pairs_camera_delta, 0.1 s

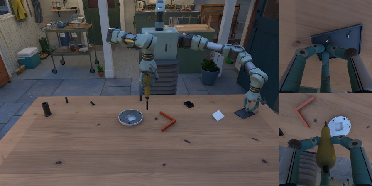R 45 -53 1081, 1 85 53, -97 -13 22, 24, tips 0 -19 145, 18 10 145, -17 9 145. L 732 114 1286, 1 86 51, -72 36 -59, 6, tips 0 12 146, 10 -6 146, -9 -5 146. Base. Camera 1545, -1 -86 -51

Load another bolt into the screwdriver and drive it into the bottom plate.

R: position x=+0 y=-1 z=-1 grip=-15 thumb thumb_x=+3 thumb_y=+28 thumb_z=-17 index index_x=-34 index_y=-23 index_z=-28 middle middle_x=+29 middle_y=-16 middle_z=-20 | L: position x=-1 y=-10 z=-4 grip=+8 thumb thumb_x=+0 thumb_y=+3 thumb_z=+0 index index_x=+4 index_y=-2 index_z=+0 middle middle_x=-5 middle_y=-3 middle_z=+1 | base forward=+0 left=+0 turn_left=+0.0
